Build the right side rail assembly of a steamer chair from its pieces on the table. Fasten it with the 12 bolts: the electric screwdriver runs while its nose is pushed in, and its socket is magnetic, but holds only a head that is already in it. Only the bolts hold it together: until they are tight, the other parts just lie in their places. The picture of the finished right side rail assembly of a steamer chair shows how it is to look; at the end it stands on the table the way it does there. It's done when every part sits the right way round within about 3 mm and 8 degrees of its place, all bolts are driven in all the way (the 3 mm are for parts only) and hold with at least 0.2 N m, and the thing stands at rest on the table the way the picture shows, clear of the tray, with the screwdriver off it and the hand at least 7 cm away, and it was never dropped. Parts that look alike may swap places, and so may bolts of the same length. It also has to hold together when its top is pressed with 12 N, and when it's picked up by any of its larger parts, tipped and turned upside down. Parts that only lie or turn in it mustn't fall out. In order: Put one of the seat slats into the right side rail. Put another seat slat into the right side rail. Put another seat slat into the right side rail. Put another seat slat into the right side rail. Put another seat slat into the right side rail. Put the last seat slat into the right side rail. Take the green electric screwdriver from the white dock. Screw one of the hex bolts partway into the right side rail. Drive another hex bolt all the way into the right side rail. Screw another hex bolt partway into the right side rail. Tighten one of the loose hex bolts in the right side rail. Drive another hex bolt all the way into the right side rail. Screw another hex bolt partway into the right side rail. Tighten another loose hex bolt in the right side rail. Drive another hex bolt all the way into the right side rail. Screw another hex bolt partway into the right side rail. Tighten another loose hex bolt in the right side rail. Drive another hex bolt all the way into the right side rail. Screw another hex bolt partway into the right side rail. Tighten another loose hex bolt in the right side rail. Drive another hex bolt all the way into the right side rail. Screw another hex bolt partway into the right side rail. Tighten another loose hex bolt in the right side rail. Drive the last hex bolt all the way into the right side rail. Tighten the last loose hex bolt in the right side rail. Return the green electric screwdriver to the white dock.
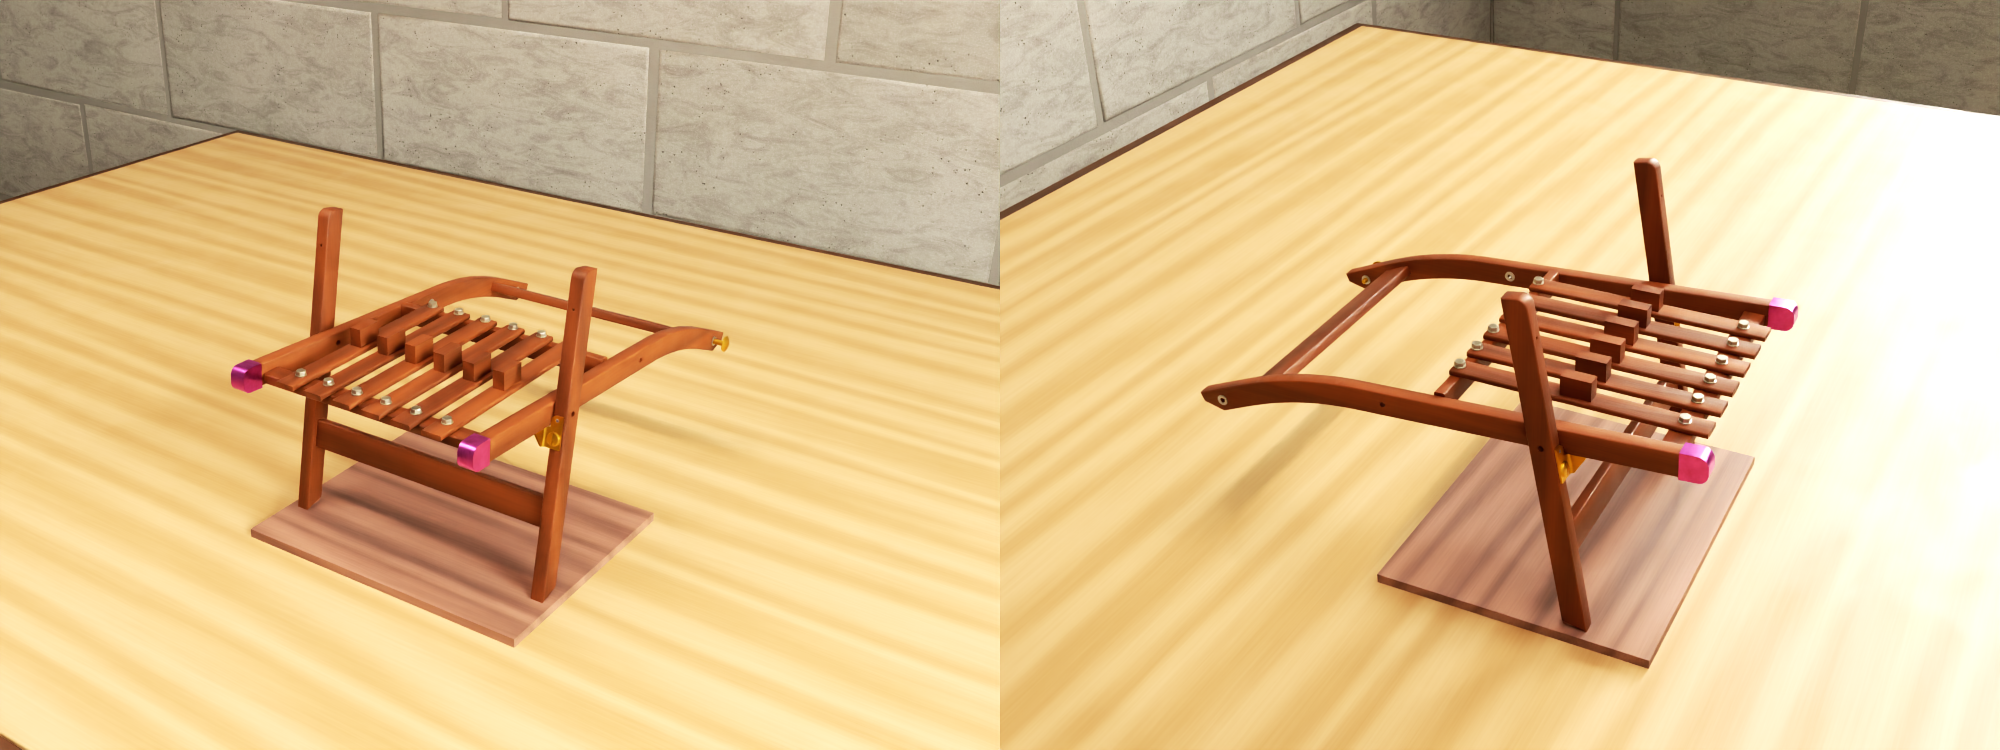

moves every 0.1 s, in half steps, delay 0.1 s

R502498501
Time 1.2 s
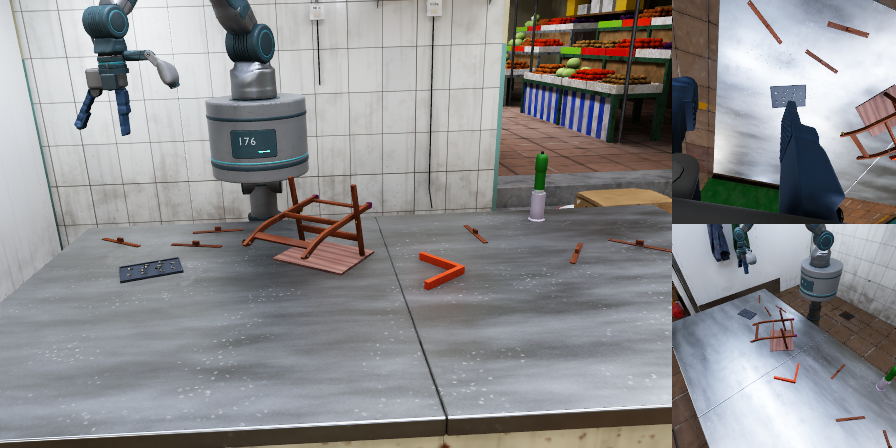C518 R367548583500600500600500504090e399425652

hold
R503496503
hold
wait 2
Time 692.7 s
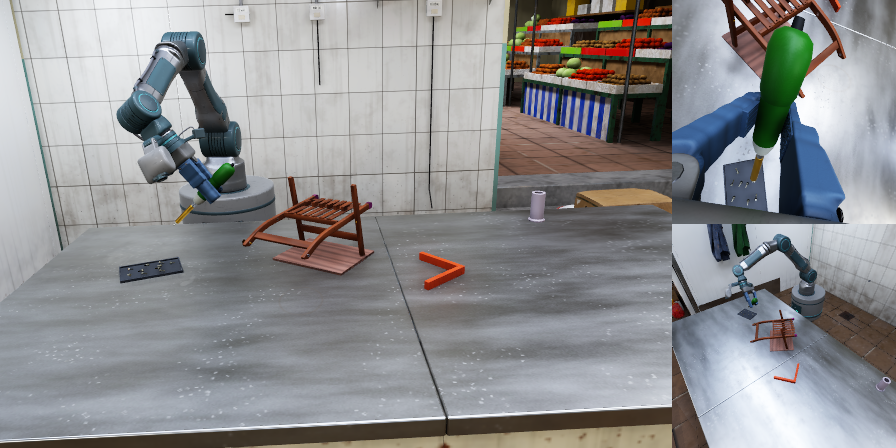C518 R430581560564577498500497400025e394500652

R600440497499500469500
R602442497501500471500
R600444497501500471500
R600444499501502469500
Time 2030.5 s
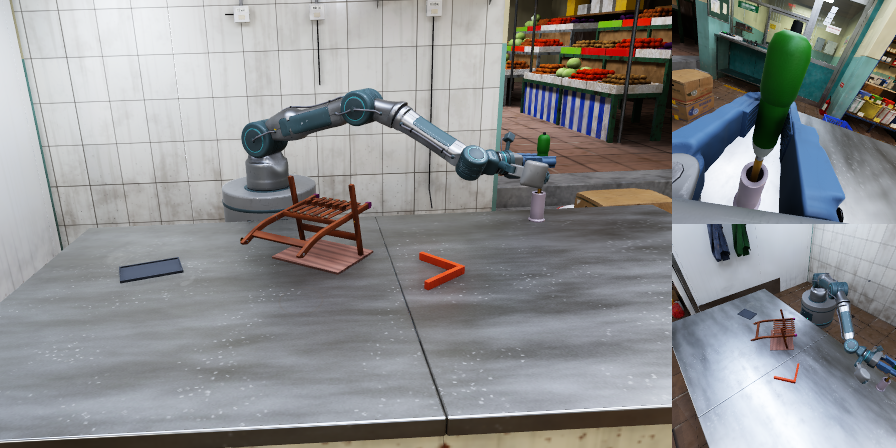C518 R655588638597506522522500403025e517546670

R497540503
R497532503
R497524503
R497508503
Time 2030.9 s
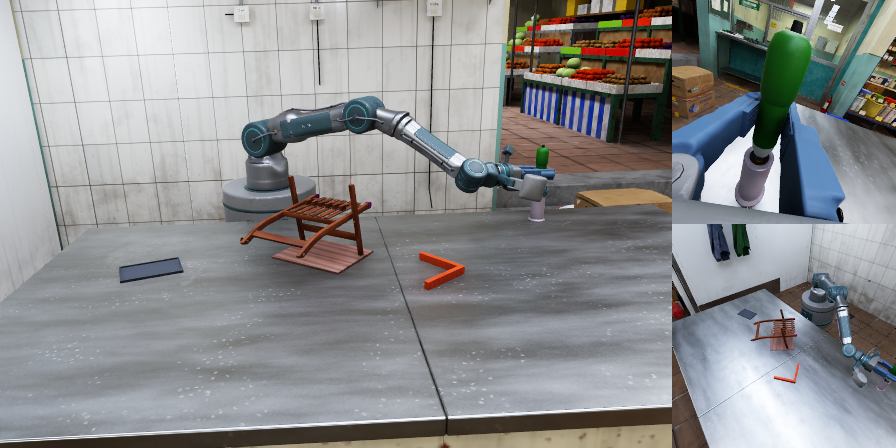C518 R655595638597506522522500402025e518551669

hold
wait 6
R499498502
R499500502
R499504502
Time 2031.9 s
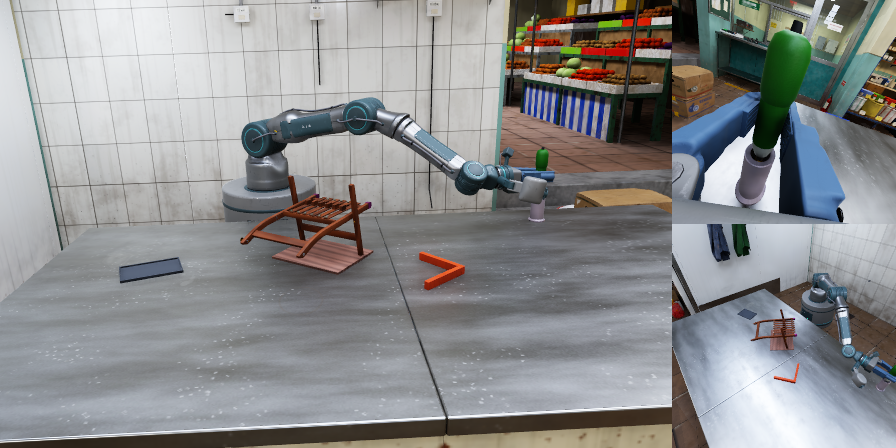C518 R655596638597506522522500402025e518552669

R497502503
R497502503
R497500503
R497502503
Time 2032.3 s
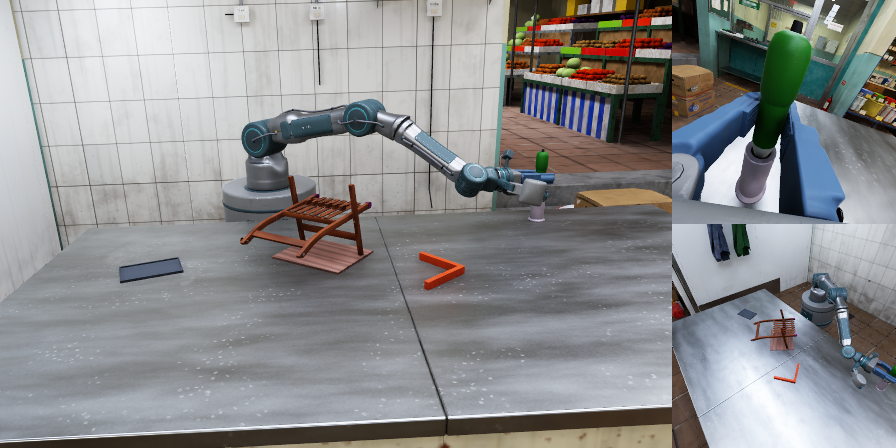C518 R655598638597506522522500402025e519553669

R497502503
R497504503
R499502502
R499504502
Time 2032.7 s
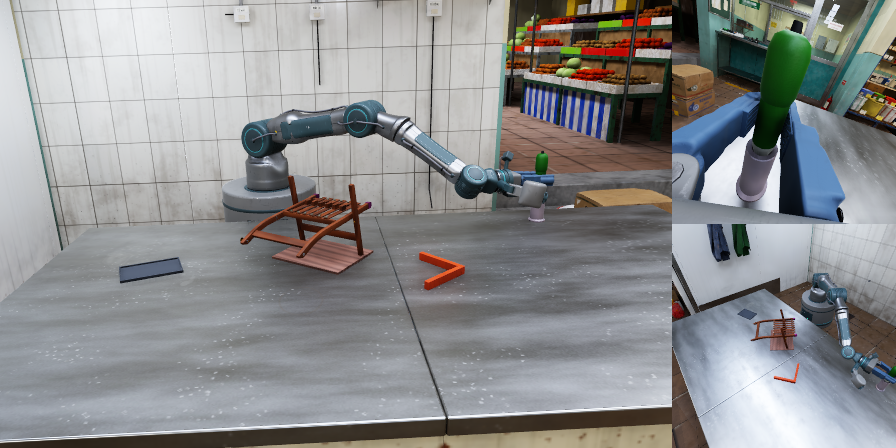C518 R655599638597506522522500403025e519554669

R499496502
hold
hold
hold
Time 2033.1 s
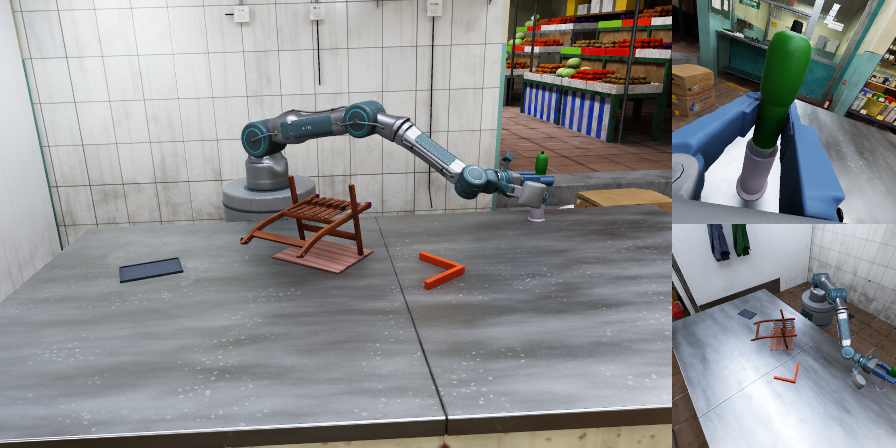C518 R655599638597506522522500403025e519554669

hold
hold
hold
hold
R499496502500500498523
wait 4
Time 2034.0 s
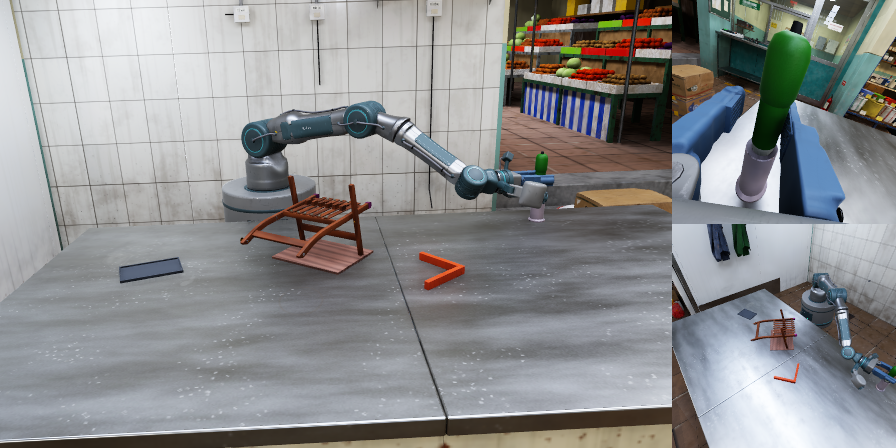C518 R655599638597506522522500403048e519554669

R489496496
R475494489
R457488483
R445482484
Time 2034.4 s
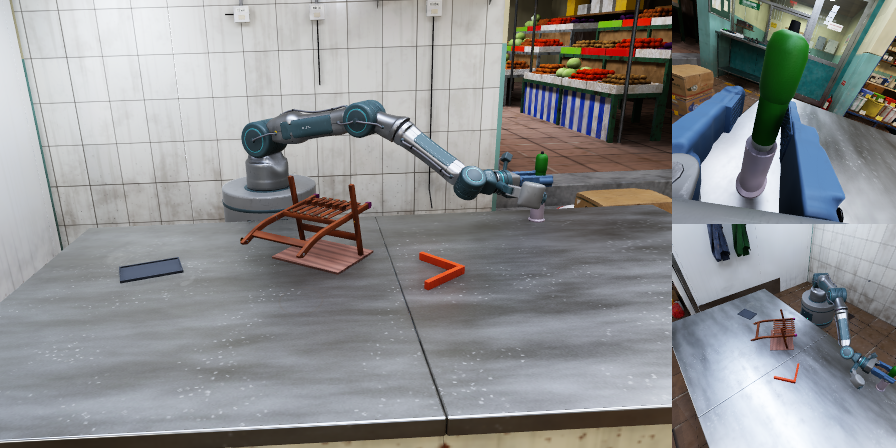C518 R652599637597506522522500402048e517550668

R439476486
R440470489
R445464492
R447458494
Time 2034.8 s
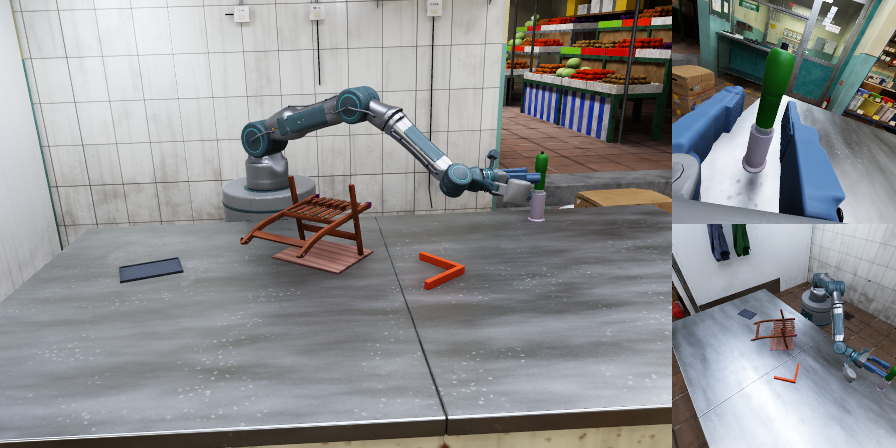C518 R641594634597505522522500402048e511538666

R454458498
R463458498
R473466500
R482472502
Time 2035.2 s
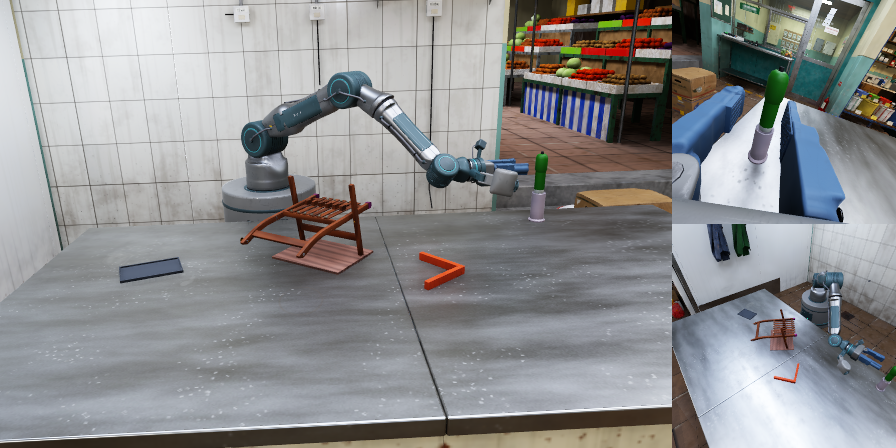C518 R633588633597505522522500402048e507530666

R489482505
hold
hold
R498496500
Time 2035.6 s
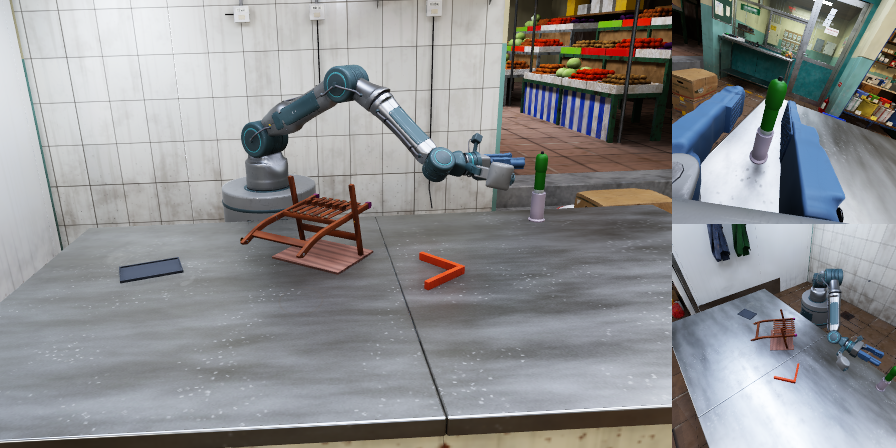C518 R631584633597506522522500403048e505527667

hold
hold
hold
hold
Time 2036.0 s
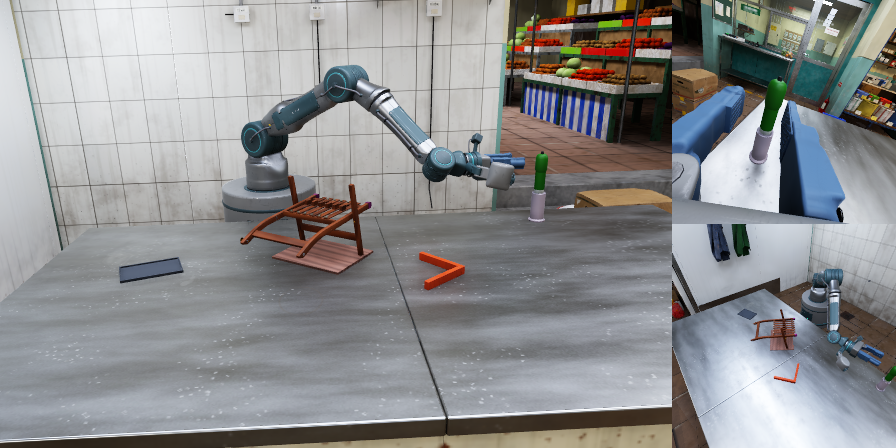C518 R631584633597506522522500403048e505527667

hold
hold
hold
hold
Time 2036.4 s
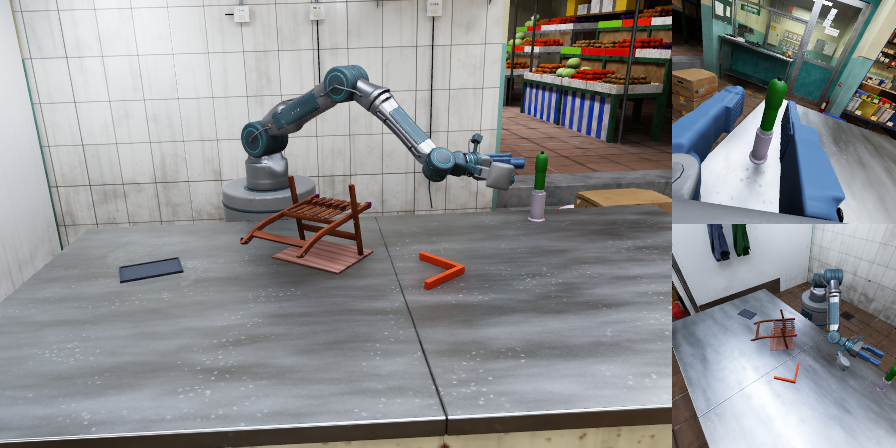C518 R631584633597506522522500403048e505527667

done
